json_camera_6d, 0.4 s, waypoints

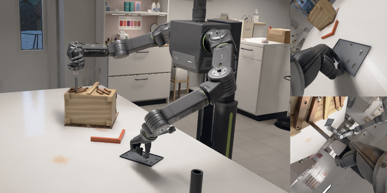R -344 -134 1727, -41 36 -84, 91 28 -32, 0, tips 13 39 102, 17 47 104, 4 28 97, -11 39 103, -24 40 91. L -11 234 1435, -4 96 26, 57 24 -79, 3, tips 14 -28 90, 15 -51 92, 5 -37 62, -9 -34 55, -18 -33 50. Base. Camera 622, 4 -97 -26
{"right": {"position": [-0.344, -0.134, 1.727], "rotation": [-0.120, 0.889, 0.442, 0.905, 0.281, -0.319], "gripper": 0.000, "thumb": [0.013, 0.039, 0.102], "index": [0.017, 0.047, 0.104], "middle": [0.004, 0.028, 0.097], "ring": [-0.011, 0.039, 0.103], "little": [-0.024, 0.040, 0.091]}, "left": {"position": [-0.011, 0.234, 1.435], "rotation": [0.823, -0.117, 0.555, 0.566, 0.237, -0.790], "gripper": 0.003, "thumb": [0.014, -0.028, 0.090], "index": [0.015, -0.051, 0.092], "middle": [0.005, -0.037, 0.062], "ring": [-0.009, -0.034, 0.055], "little": [-0.018, -0.033, 0.050]}, "base": [0.000, 0.000, 0.000]}

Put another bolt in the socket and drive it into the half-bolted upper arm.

{"right": {"position": [-0.344, -0.133, 1.728], "rotation": [-0.120, 0.887, 0.446, 0.904, 0.283, -0.321], "gripper": 0.000, "thumb": [0.010, 0.051, 0.097], "index": [0.016, 0.038, 0.101], "middle": [0.004, 0.028, 0.098], "ring": [-0.011, 0.039, 0.103], "little": [-0.022, 0.038, 0.091]}, "left": {"position": [-0.011, 0.234, 1.435], "rotation": [0.823, -0.117, 0.555, 0.566, 0.237, -0.790], "gripper": 0.003, "thumb": [0.014, -0.028, 0.090], "index": [0.015, -0.052, 0.092], "middle": [0.005, -0.037, 0.062], "ring": [-0.009, -0.034, 0.055], "little": [-0.017, -0.033, 0.050]}, "base": [0.000, 0.000, 0.000]}
